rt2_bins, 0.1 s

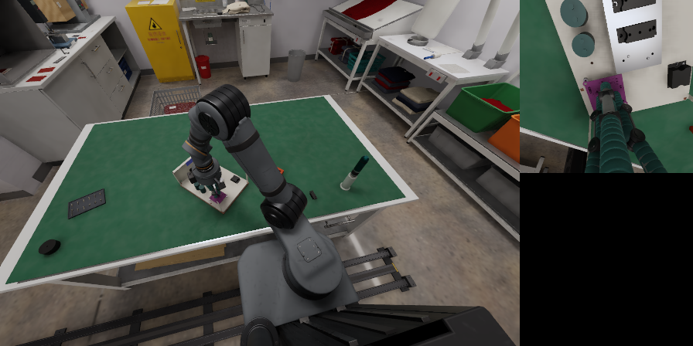R 448 260 54, 0 0 -100, 96 -27 0, 10. Base. Camera 12 152 747, 58 -13 -80, -22 -98 0

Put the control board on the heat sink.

0 128 128 126 128 128 128 241 128 128 128
